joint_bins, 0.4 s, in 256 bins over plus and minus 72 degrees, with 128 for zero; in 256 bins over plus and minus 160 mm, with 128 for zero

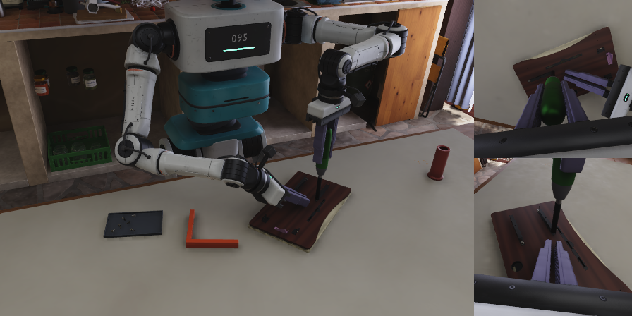R joints 33 21 -48 89 -99 60 -56, 444 68 32, 0 82 -57, 100 0 0, 8. L joints 93 33 -90 104 -87 91 90, 439 119 164, 1 0 -100, 34 -94 0, 32. Torso joints 338. Base. Camera 1269 -531 774, -77 37 -52, 42 91 2

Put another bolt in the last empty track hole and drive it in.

128 128 128 128 128 128 128 18 128 128 128 128 128 128 128 1 128 128 128 128
